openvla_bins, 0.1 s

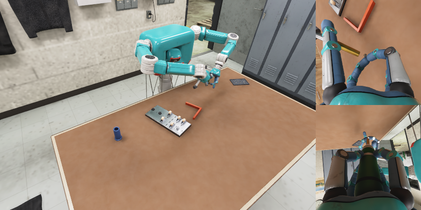R 332 -178 1214, 44 9 89, -14 -98 16, 27, tips 0 -22 122, 22 0 122, 0 19 123, -19 0 122. L 400 -156 1357, -39 92 10, -68 -36 64, 0, tips 0 5 110, 84 0 118, 0 -6 110, -75 0 122. Base. Camera 895, 0 -76 -65

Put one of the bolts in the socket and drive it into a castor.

128 128 128 128 128 128 26 128 128 128 128 128 128 128 128 128 128 128 128 127 127 126 128 128 128 0 128 128 128 128 128 128 128 128 128 128 128 128 128 128 128
